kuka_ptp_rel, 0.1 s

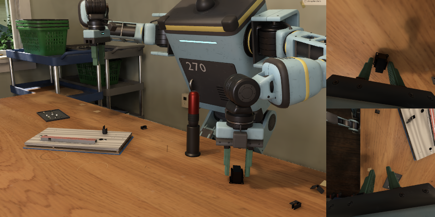R joints 124 65 -71 124 -75 107 -48, 401 -300 234, 0 1 -100, 94 34 0, 30. L joints 109 67 -90 104 -97 81 74, 483 383 28, 0 0 -100, -58 81 0, 39. Torso joints 353. Base. Camera 1194 813 409, -69 -67 -26, -70 72 0

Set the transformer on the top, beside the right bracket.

L: GRIP(0.0)
